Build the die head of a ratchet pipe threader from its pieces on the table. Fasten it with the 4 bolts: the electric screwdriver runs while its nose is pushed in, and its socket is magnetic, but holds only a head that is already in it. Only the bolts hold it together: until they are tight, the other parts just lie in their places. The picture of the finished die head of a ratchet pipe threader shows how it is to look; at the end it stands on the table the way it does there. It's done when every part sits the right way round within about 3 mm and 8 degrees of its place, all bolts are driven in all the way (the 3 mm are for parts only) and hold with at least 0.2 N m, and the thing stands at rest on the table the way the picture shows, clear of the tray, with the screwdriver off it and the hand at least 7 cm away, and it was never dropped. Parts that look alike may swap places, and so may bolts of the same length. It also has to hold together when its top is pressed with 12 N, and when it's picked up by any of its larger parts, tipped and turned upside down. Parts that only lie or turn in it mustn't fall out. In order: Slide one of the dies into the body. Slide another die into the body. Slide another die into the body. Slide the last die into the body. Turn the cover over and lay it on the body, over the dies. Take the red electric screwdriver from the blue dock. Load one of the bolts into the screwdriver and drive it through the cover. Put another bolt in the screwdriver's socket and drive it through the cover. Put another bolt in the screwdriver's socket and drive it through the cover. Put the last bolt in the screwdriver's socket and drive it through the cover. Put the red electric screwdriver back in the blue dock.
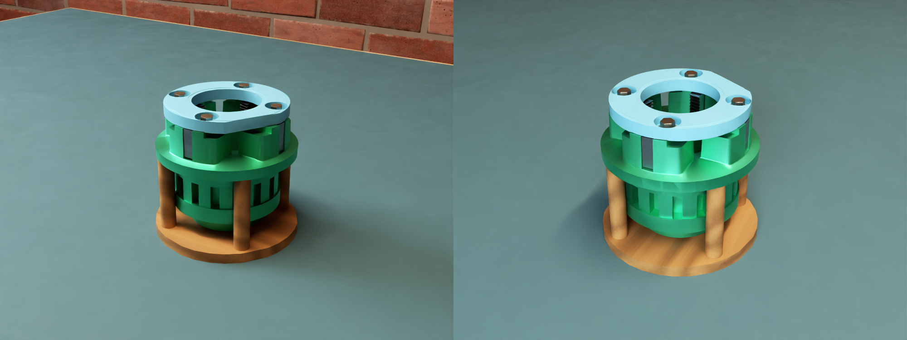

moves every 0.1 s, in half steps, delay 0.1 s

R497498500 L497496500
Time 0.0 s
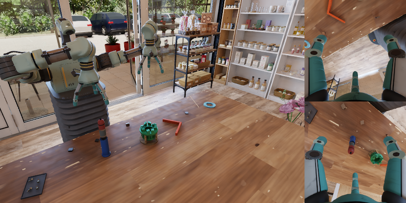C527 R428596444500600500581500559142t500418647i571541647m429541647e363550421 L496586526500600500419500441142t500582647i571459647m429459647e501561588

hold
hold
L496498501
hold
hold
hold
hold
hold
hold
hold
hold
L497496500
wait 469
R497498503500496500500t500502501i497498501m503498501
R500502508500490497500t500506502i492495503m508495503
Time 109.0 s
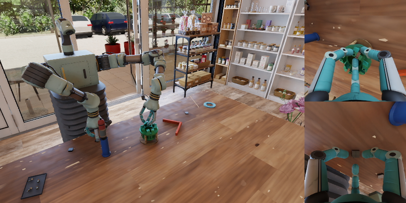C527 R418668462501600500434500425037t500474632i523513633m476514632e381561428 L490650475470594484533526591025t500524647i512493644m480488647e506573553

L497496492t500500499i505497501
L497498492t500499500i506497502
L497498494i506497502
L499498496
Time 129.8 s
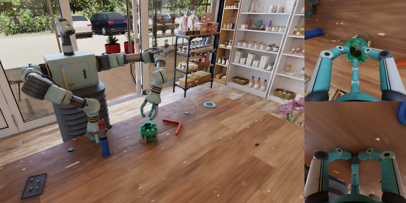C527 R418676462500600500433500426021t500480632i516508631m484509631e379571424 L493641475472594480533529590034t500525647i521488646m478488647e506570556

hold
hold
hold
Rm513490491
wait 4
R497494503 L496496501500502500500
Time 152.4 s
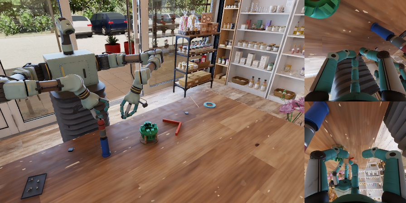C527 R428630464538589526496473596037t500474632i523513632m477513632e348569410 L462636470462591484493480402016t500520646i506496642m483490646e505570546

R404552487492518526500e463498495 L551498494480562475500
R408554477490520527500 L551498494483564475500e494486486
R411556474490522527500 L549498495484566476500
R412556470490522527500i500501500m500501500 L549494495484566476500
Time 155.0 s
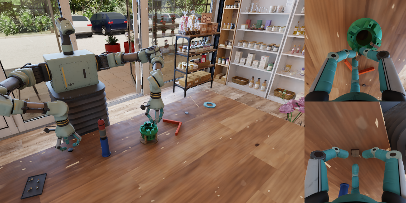C527 R385668442500600499540501592037t500474632i523514632m477514632e332579407 L504644466499600493405501532016t500520646i506496642m483490646e502565538

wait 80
L499498501501502499500
L499500499503504500500
L500500497504506499500
L499502496506506500500
L499504496503504500500
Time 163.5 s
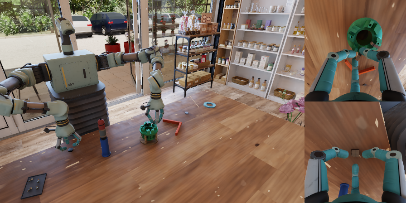C527 R385668442500600499540501592037t500474632i523514632m477514632e332579407 L504644466499600494406501534016t500520646i506496642m483490646e501565537

L499504496499502499500
L499504499491500497500
L497502500487500496500
L497500503482500496500
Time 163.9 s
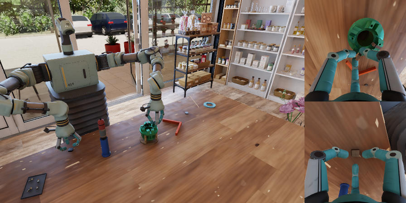C527 R385668442500600499540501592037t500474632i523514632m477514632e332579407 L504645465500600494407502536016t500520646i506496642m483490646e501565536

L496498504474500495500
L499496507470500493500
L497496509470500493500
L497498509472500492500
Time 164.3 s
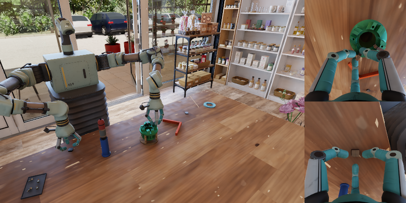C527 R385668442500600499540501592037t500474632i523514632m477514632e332579407 L504646465503598480407510535016t500521646i506496642m483490646e504567544

L496500510473500493500m509512494
L496502507479500496500t501491497
L497504506
L497506503499500499500
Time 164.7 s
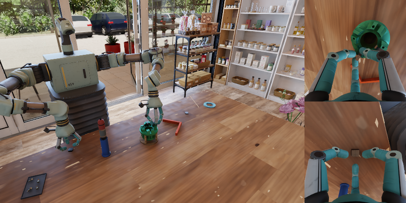C527 R385668442500600499540501592037t500474632i523514632m477514632e332579407 L504646466507593464407520532016t500521647i506496642m483490646e506571554

L497496500
L497492500
hold
hold
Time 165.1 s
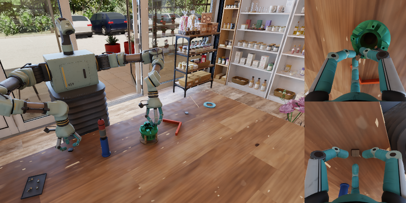C527 R385668442500600499540501592037t500474632i523514632m477514632e332579407 L504646466508593463408520532016t500521647i506496642m483490646e506571555

hold
hold
hold
hold
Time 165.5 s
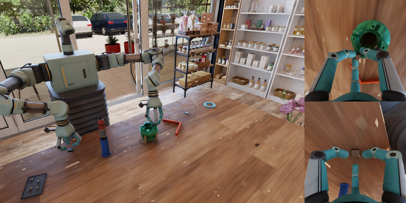C527 R385668442500600499540501592037t500474632i523514632m477514632e332579407 L504646466508593463408520532016t500521647i506496642m483490646e506571555

L499498501501500501500
L497500503504500501500
L497504503
L497508503
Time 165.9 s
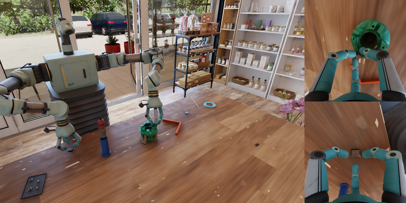C527 R385668442500600499540501592037t500474632i523514632m477514632e332579407 L504646466507593464407519532016t500521647i506496642m483490646e506571554

L499510501
L499508501
L499508501m508512494
L497508500
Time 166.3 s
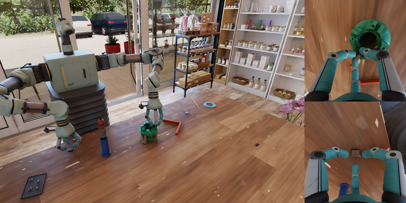C527 R385668442500600499540501592037t500474632i523514632m477514632e332579407 L504648466507593465407519533016t500521647i506496642m483490646e506572554

L496508501
L496508501
hold
L499496501
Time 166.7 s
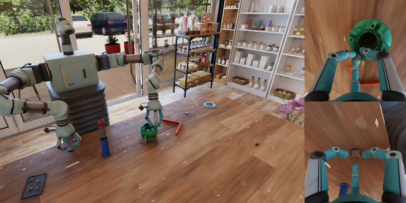C527 R385668442500600499540501592037t500474632i523514632m477514632e332579407 L504650466507593465407519533016t500521647i506496642m483490646e506573553

hold
hold
hold
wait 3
Lt501492497i501499501m506510496
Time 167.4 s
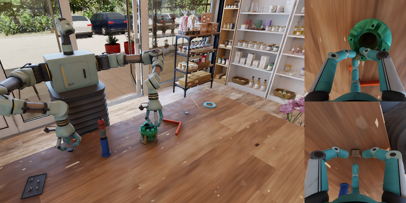C527 R385668442500600499540501592037t500474632i523514632m477514632e332579407 L504650466507593465407519533016t500521647i506496642m483490646e506573553

Lt500493497i503498501m505508497
L499498501t500494498i504497502m504507498
L499500501t500495498i504498502m503506498
L497502503i503498502m503505498
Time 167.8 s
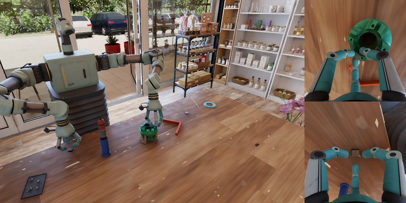C527 R385668442500600499540501592037t500474632i523514632m477514632e332579407 L504650466507593465407519533019t500521647i509494643m482490647e506573553

Lt500496498i503499501
Lt500498499i501500500m502503499
Lt500500501i499501499m500501500
L499498501t500501500i499500499m499500500
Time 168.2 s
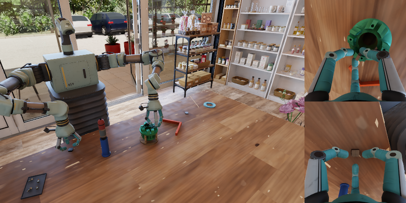C527 R385668442500600499540501592037t500474632i523514632m477514632e332579407 L504650466507593465407519533021t500521647i512493644m483489647e506573553

Lt500502500i501499500m498500500
hold
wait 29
L499496501500500503500
L499494504500492511500
